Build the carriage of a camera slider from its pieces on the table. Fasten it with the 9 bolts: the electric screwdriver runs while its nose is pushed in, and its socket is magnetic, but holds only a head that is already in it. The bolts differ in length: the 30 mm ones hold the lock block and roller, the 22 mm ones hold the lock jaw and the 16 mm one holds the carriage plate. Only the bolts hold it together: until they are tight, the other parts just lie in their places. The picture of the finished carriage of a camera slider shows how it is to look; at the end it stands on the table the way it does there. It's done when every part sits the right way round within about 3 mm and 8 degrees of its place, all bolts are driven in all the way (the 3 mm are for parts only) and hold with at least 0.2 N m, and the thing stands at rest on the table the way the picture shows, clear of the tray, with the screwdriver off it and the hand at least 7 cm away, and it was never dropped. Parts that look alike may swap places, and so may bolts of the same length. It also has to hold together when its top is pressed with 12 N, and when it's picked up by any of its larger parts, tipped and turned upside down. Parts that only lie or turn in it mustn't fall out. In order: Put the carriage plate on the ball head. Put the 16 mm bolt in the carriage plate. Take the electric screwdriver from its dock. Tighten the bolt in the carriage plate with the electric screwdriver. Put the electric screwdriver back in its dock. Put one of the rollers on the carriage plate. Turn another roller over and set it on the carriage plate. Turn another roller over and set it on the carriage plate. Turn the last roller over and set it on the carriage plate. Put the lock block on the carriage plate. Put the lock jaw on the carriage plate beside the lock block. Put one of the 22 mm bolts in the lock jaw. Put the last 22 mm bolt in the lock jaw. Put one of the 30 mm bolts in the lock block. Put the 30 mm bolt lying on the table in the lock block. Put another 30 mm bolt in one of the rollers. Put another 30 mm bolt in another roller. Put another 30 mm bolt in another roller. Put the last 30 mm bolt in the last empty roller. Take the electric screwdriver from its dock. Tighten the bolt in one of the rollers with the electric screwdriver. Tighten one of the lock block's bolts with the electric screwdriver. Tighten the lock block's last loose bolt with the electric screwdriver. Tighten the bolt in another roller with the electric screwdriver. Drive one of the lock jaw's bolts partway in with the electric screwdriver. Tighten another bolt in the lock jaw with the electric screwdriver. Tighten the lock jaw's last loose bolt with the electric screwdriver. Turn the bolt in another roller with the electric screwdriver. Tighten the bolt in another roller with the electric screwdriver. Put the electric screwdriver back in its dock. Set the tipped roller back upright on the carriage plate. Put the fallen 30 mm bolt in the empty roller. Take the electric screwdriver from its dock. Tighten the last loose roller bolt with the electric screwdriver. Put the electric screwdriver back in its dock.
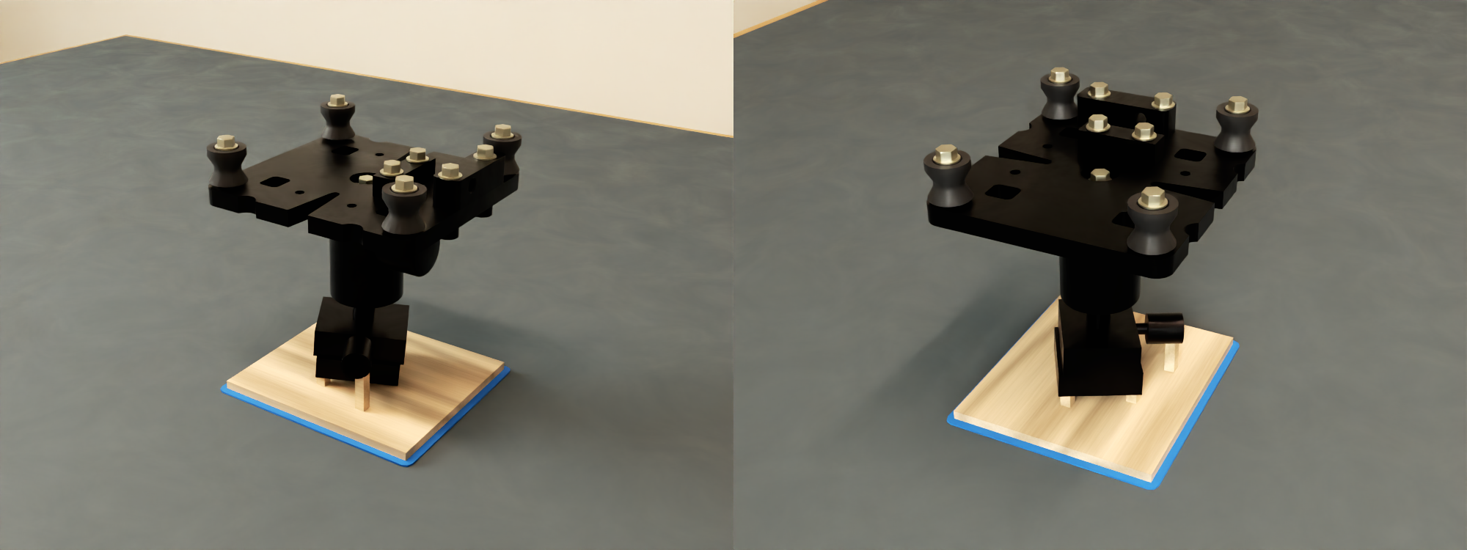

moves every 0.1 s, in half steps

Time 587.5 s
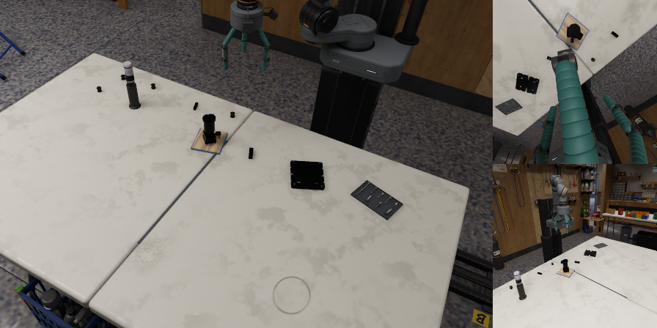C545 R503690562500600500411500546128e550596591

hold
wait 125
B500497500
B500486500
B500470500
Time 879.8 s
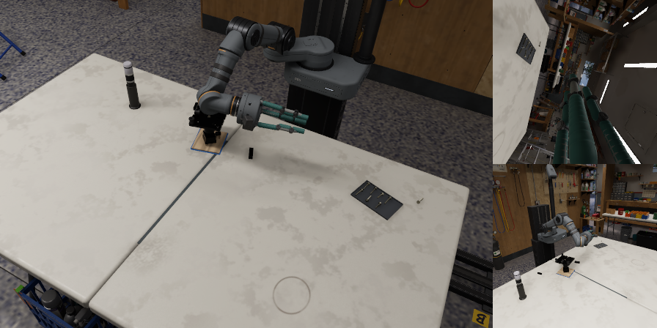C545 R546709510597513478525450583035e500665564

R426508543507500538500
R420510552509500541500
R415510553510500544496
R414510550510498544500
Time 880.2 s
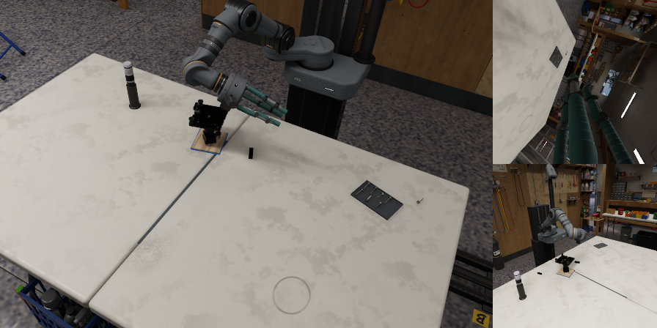C545 R529711521588543479541455579033e497655576

R412512546508498543500
R413514544509498541500
R412514546511498542500
R415516548510498544500e504480531
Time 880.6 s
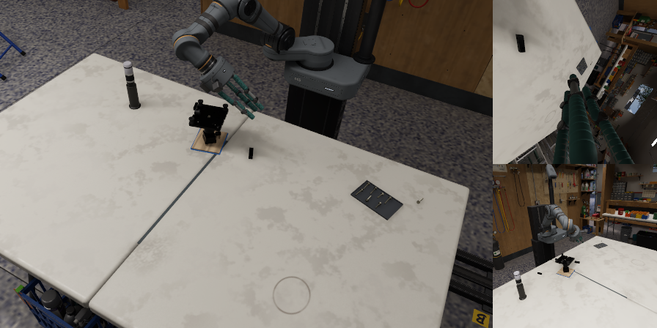C545 R509714531570570484553464577033e497648583

R416518547510498544500
R415518548509500541500
R415522546509500541500
R415526546510498544500
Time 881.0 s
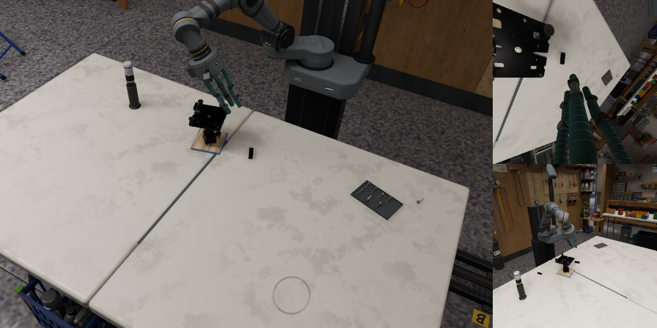C545 R491718541545589489563477575033e499644589

R416526547510498544500
R416524547509500541500
R417524545509500541500
R420526544510500540500
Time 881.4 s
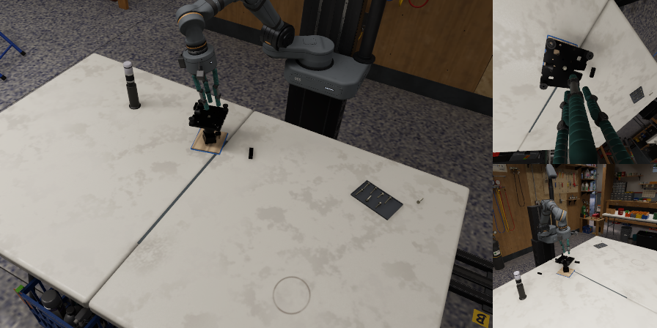C545 R473724551516599496567492574033e502640594

R435524539508500533500
R451520528506500525500e509498520
R470522517502500515500
R490526505
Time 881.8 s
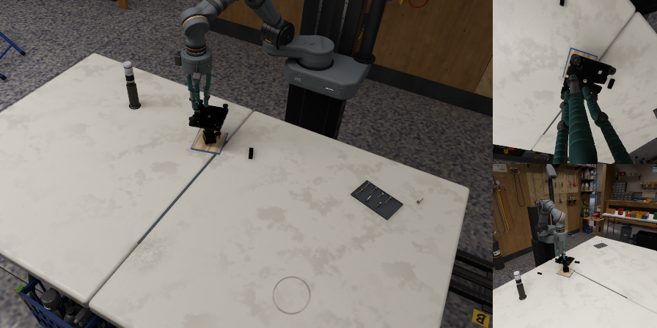C545 R464729557501600499568500573033e503640598

R498520499
R501508498502500501500
hold
hold
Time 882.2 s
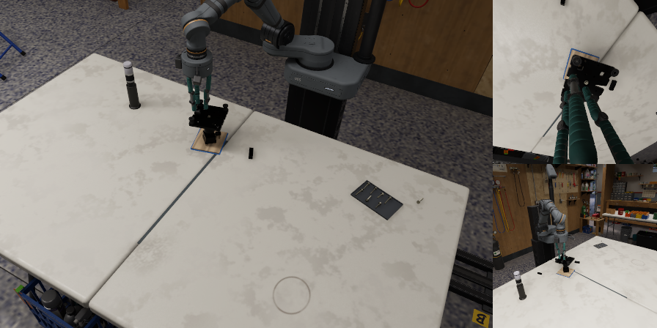C545 R464730556500600500568500574033e503640598

hold
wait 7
R500502500
R500512500
R500522500
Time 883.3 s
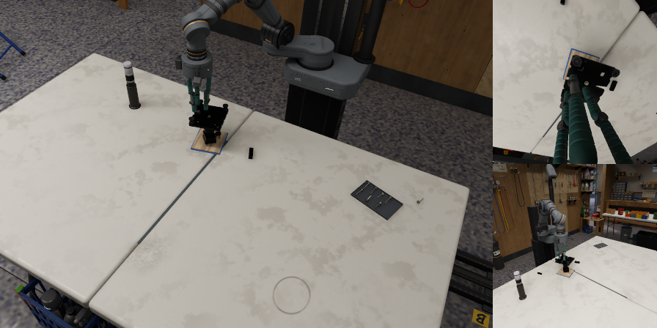C545 R464732556500600500568500574033e503640597

R500526500
R500524500
R500520500
R500516500
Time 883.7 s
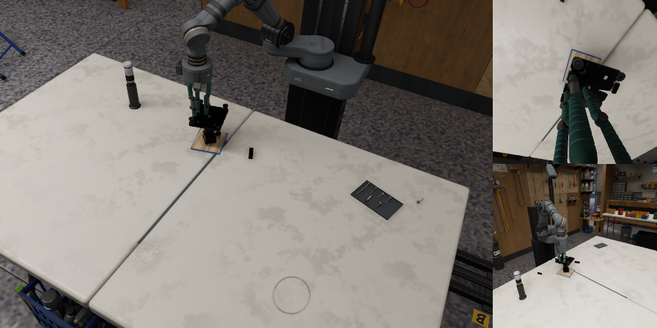C545 R464737556500600500568500574033e502642597

hold
hold
R500500500500500500467
hold
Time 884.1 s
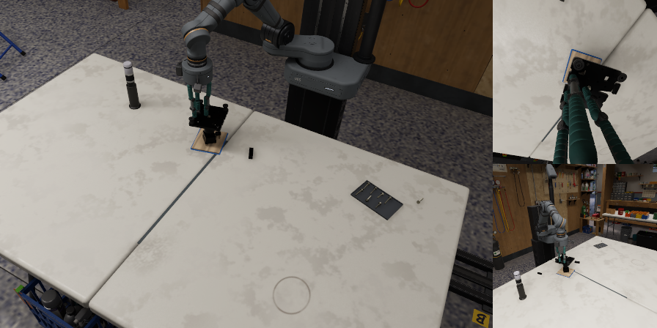C545 R464738556500600500568500574030e501642596

R500500500
hold
hold
hold
